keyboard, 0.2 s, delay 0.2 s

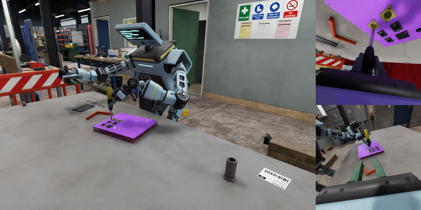R -582 299 1371, 76 24 -60, -62 0 -78, 30. L -300 387 1144, -73 68 -2, 4 1 -100, 30. Base. Camera 523, 0 32 95, 100 0 0

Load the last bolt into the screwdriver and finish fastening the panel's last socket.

L> r1 x30
